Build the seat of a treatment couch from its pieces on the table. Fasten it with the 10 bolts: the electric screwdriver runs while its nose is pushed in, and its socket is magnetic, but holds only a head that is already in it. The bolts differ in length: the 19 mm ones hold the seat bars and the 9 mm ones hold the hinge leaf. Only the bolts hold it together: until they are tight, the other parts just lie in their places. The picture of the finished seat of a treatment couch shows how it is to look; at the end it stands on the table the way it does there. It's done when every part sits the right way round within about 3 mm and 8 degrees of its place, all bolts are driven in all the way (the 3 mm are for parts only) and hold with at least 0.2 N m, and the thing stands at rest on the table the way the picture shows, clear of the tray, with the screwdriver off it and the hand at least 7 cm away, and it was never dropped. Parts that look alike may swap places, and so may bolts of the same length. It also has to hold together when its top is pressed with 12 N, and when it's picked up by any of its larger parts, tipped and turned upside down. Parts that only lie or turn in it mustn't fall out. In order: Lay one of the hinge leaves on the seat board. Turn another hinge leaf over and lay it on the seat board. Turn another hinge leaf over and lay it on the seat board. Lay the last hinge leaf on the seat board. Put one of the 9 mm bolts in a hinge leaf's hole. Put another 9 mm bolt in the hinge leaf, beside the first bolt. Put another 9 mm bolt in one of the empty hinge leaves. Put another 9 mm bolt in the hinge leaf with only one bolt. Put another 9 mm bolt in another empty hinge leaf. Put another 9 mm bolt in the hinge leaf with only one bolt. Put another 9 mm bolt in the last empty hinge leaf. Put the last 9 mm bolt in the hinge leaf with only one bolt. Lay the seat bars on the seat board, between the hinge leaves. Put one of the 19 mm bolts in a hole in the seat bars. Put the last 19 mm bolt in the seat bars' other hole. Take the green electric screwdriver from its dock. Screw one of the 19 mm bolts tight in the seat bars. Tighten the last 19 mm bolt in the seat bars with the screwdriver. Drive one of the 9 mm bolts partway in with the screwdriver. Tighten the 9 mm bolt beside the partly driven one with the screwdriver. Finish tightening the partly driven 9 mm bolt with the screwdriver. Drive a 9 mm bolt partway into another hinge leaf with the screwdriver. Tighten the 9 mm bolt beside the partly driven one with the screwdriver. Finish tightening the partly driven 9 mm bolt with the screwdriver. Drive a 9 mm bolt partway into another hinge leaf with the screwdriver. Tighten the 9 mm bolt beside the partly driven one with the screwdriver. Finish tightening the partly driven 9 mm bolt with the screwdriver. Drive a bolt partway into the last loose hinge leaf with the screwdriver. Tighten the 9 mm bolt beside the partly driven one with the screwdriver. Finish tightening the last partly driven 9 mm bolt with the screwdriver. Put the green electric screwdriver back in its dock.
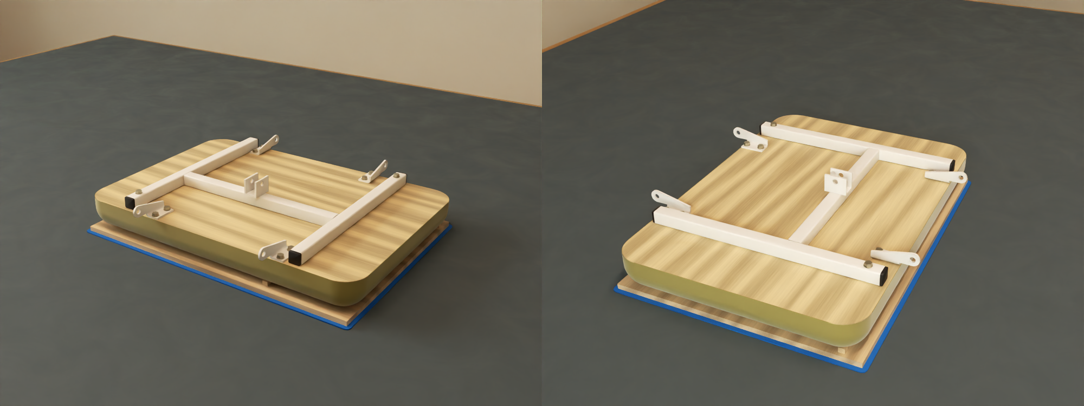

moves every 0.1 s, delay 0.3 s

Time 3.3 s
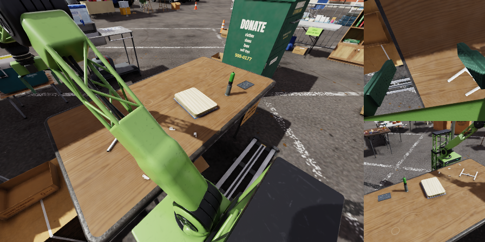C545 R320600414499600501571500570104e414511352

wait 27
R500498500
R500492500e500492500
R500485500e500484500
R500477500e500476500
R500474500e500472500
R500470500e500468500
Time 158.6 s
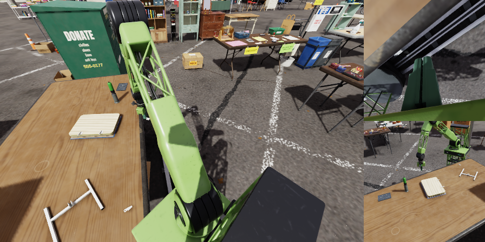C545 R426692449498600499517501599000e451525403

R452494511500526500500
R451494511500526500500
R451495510500526500500
R451494510501526500500
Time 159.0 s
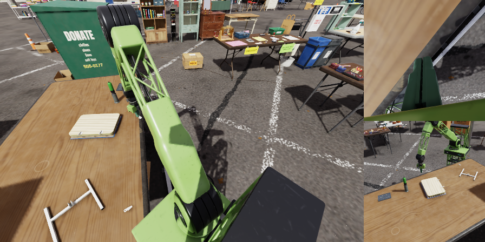C545 R408690453499600499550501586000e440529400

R450494511501527501500
R450496511500527501500
R451497510500526500500
R453498510500525500500
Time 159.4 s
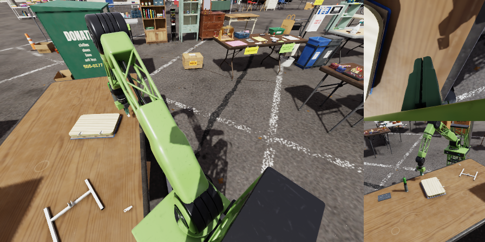C545 R387687457499600500580500561000e429535398

R455499510500524500500
R463499509500520501500
R472500506501515501500
R485499503501509501500
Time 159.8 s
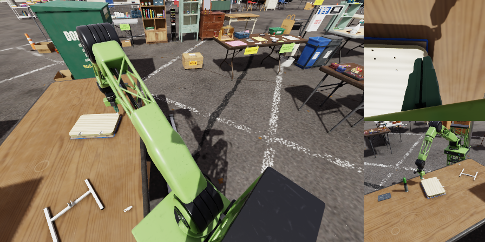C545 R369686461500600501595500530000e421542398

R493500502500504500500
hold
R499500500
hold
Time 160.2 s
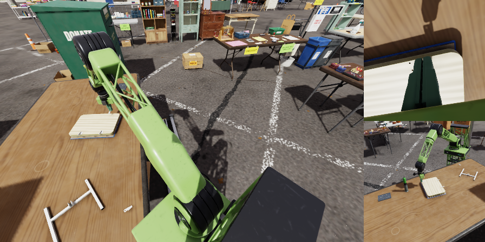C545 R357686463499600501600501507000e415548397

hold
hold
hold
hold
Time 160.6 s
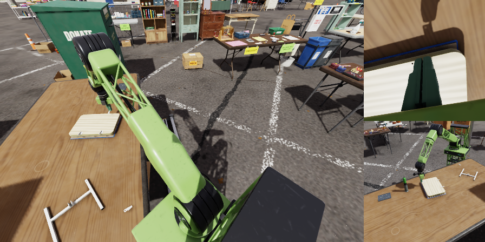C545 R356686464500600501600500506000e415549397

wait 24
R499500500
R498501500
R495504501500501500500
R492507501
R491509501500501499500
R492510501
R495509501
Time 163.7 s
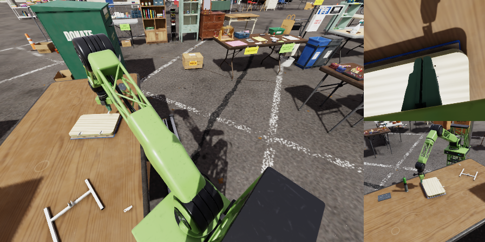C545 R354687464500600501600500506000e413551398

R498507501
R500503500
R500502500
hold
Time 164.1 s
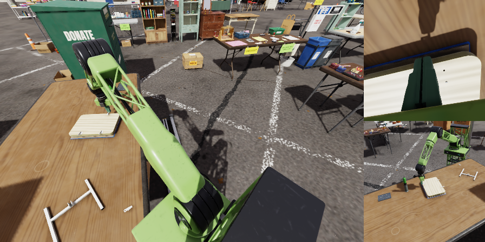C545 R351691464500600501600500505000e411554399

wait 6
R500501500
hold
R500502500
hold
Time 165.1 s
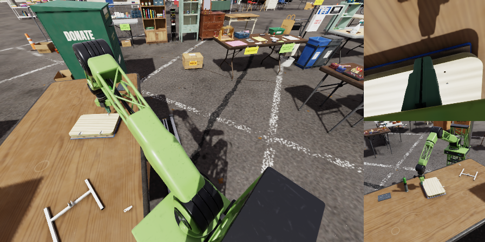C545 R351691464500600501600500505000e411555399

R500501500
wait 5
R500501500500500500514
R500501500500500500503
hold
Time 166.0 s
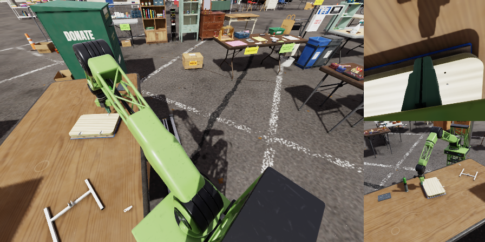C545 R351692464500600501600500505000e411555399

hold
hold
hold
hold
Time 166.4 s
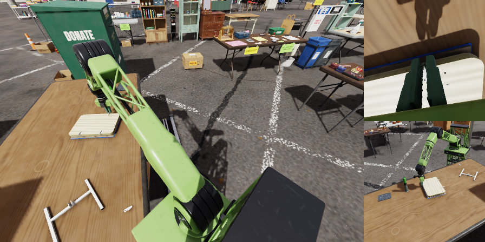C545 R351692464500600501600500505008e411555399

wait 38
R500499500
R500496500
R500493500
R503487500500501500500
R507482499500502500540
R515478499501505500540
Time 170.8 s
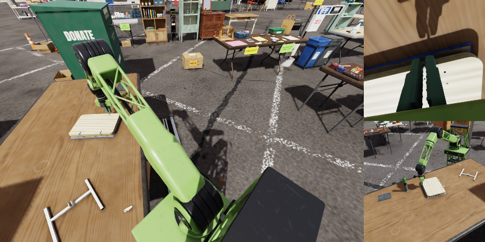C545 R351690464500600501600500505008e411554398

R524479499500508500540
R535482500500511500540
R544487500500514500540
R548491500500515500540
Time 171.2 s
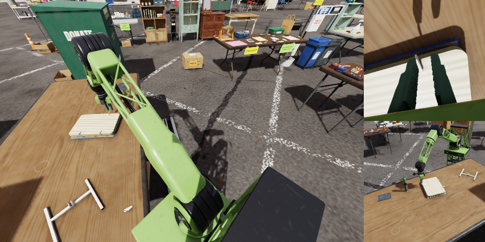C545 R358682464500600502600500498036e416546397

R547494499499514500539
R539497499499512500500
R529499499500509500500
R517499499500506500500
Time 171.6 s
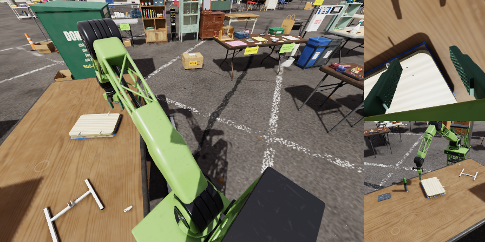C545 R377678464500600501597500477094e428535397

R508499499
R502500500
hold
hold
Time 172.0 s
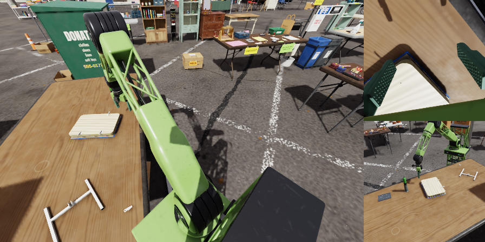C545 R386677463500600501595501468104e433532398

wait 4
B501500503
B502499507
B503498511
B504497514
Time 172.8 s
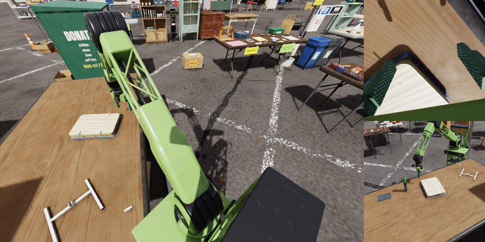C545 R386677463500600501595501468104e433532398

B506496518
B507496522
B509495525
B510494528
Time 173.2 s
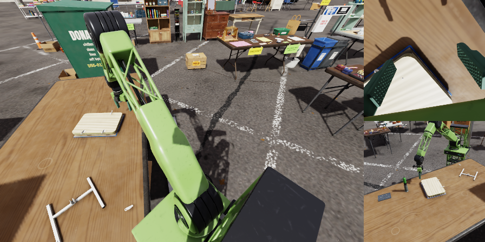C545 R386677463500600501595501468104e432532398

B511492532
B513490536
B515489539
R500501500 B517487542
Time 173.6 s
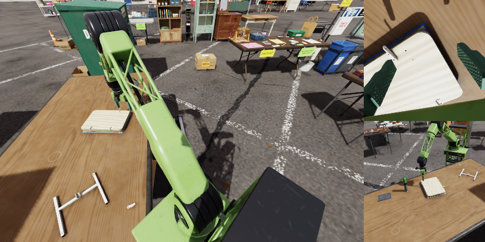C545 R386677463500600501595501468104e433532398

B518485545
B519482548
B521479551
B523476554
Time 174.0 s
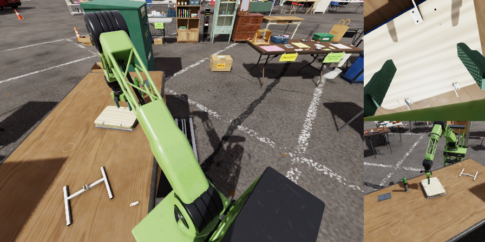C545 R386677463500600501595500468104e431532398

B524473557
B525469559
B526465562
B527462564
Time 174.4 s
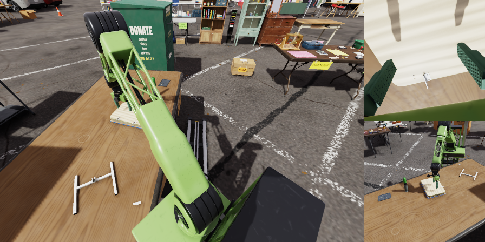C545 R386677463500600501595500468104e433532398

B526458566
B525453568
B525449570
B523445571
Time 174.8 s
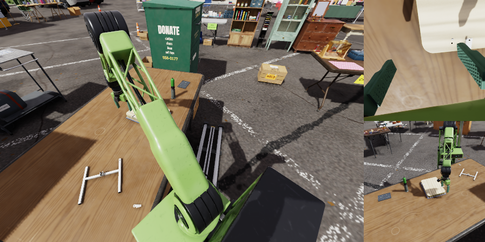C545 R386677463500600501595500468104e433532398

B521441573
B519437574
B516434575
B512432576
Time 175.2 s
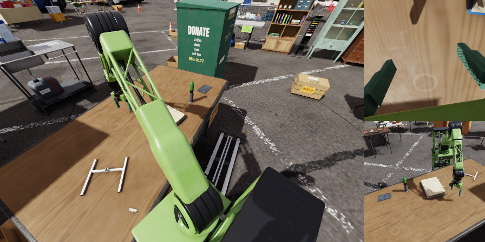C545 R386677463500600501595500468104e431532398

B509429577
B505427578
B500426579
B496426579
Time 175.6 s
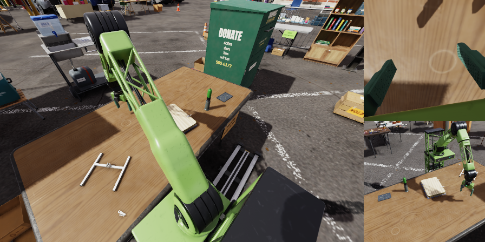C545 R386677463500600501595500468104e432532398

B492426579
B488427578
B484429578
B480431578
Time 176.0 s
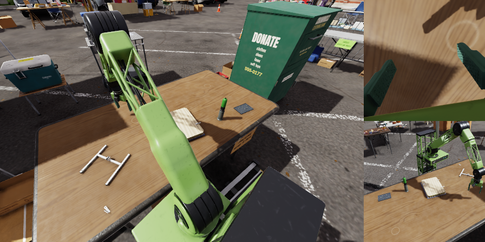C545 R386677463500600501595500468104e433532397

B476434577
B473437576
B470441575
B468445574
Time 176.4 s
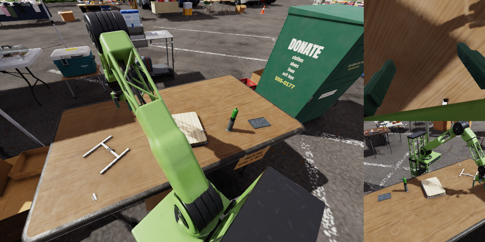C545 R386677463500600501595500468104e433532396

B467448573
B466453572
B465458570
B466462568
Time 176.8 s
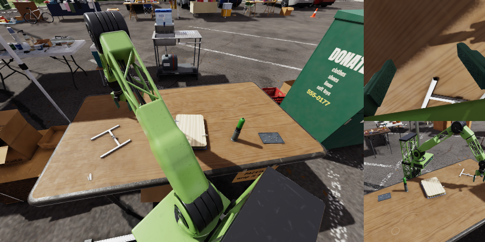C545 R386677463500600501595500468104e433532396

B466466566
B467471563
B468474561
B470478559
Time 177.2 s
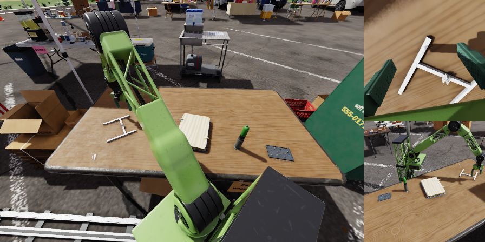C545 R386677463500600501595500468104e432532395

B472481557
B474484554
B475487551
B478489548
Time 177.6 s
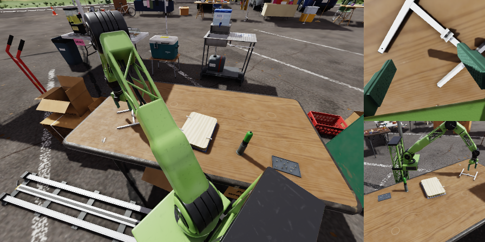C545 R386677463500600501595500468104e432532396

B480491545
B482493542
B484494539
B486495535
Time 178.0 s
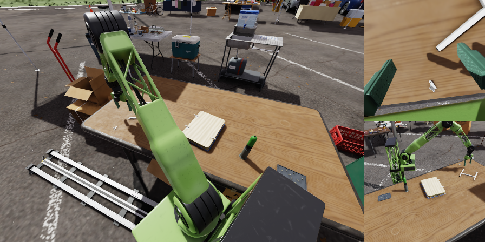C545 R386677463500600501595500468104e432532396

B488496532
B490497529
B492498525
B493499521
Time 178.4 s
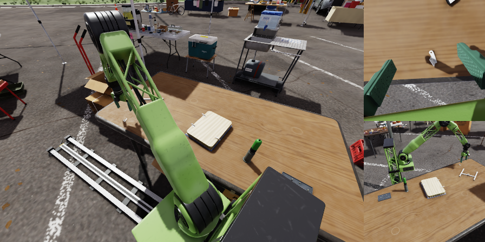C545 R386677463500600501595500468104e432532397

B494499517
B496499514
B497499510
B498499507
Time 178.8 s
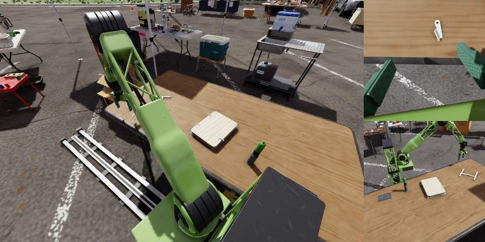C545 R386677463500600501595500468104e433532397

hold
hold
hold
hold
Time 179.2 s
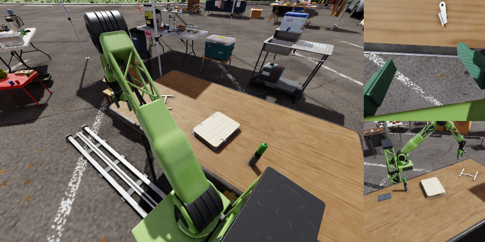C545 R386677463500600501595501468104e433532398

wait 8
R501500500
R503500501
R507500502500501500500
R514500505500502500500
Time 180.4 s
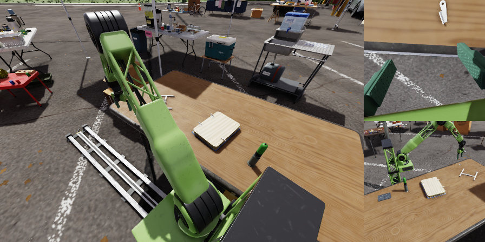C545 R386677463500600501595501468104e433532398

R520499508500503500500
R523500509500503500500
R521500507500502500500
R514500505
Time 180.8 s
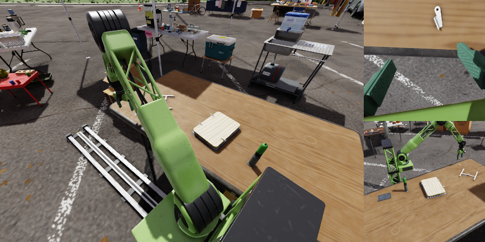C545 R391677465500600501594500466104e436531399

R507500502500501500500
hold
hold
hold
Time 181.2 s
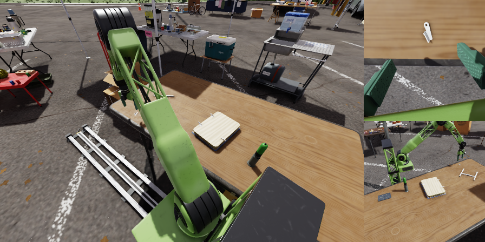C545 R397677467500600501593501464104e440530401

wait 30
R501501500
R501502501500499500500
R504507501500496500500
R508515501500493500500
R512523502500490500460
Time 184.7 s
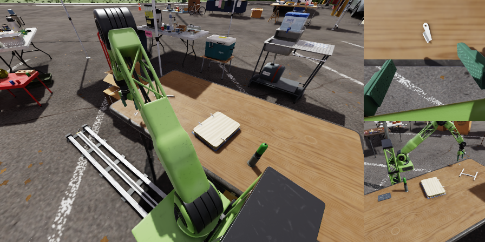C545 R398678467500600501593501463104e440530401

R514529503500488500460
R514529502500488500460
R510524501500491500460
R505514501500495500467
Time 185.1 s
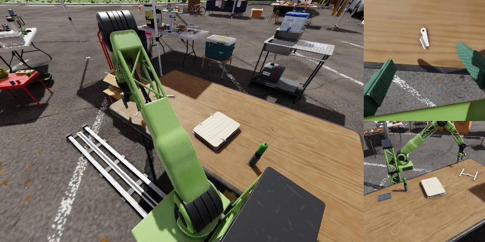C545 R402685468500600501597501475090e441535406

R502508500500498500500
hold
hold
hold
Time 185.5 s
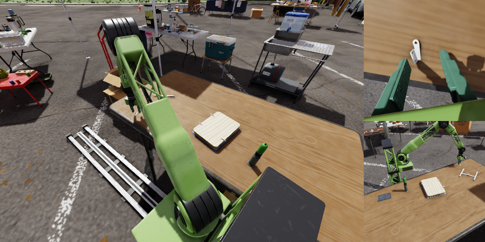C545 R405693469500600501599501486040e441538409

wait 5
R500501500
R500502500
R500504500
R500506500
R500507500
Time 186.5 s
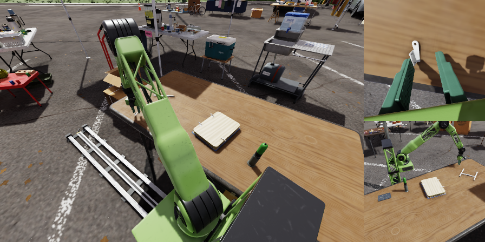C545 R405694469499600501599501486036e441539409

R500506500
R499505500
R498504500
R497503500
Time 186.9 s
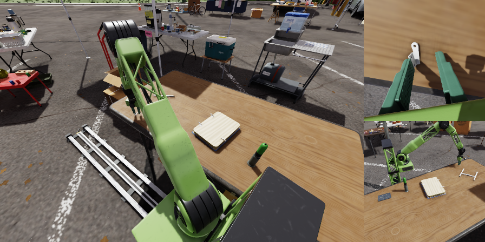C545 R405697469499600501599501486036e440541410

R498503500
R497503501
R497503501
R497503500
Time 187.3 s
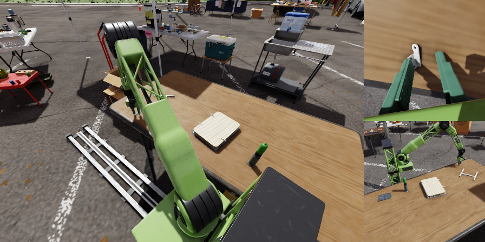C545 R405698469499600501599501486036e439542411

R498503500
R498503500
hold
R500498500
